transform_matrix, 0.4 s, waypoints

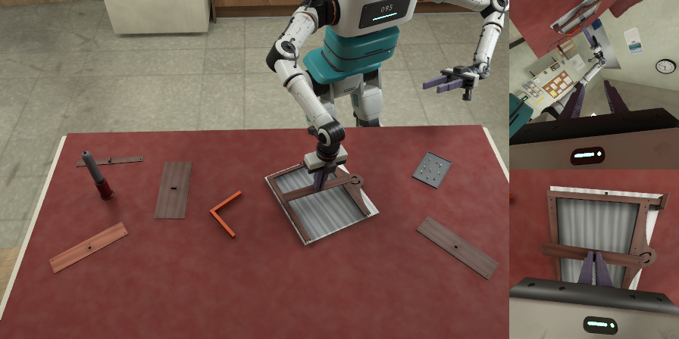R 548 -445 82, -3 -3 -100, 3 100 -3, 7. L 417 64 231, 14 -98 16, 91 19 37, 48. Base. Camera 1234 -940 1235, -57 22 -79, 38 92 -2
right matrix: -0.999 0.031 -0.026 0.548 0.032 0.999 -0.033 -0.445 0.025 -0.034 -0.999 0.082; gripper: 0.007
left matrix: 0.392 0.909 0.140 0.417 -0.093 0.190 -0.977 0.064 -0.915 0.370 0.159 0.231; gripper: 0.048
base: 0.000 0.000 0.000

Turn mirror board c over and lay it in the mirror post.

right matrix: -0.999 -0.045 -0.002 0.555 -0.045 0.999 0.001 -0.446 0.002 0.001 -1.000 0.068; gripper: 0.000
left matrix: 0.393 0.909 0.139 0.417 -0.094 0.190 -0.977 0.065 -0.915 0.371 0.161 0.231
base: 0.000 0.000 -0.001
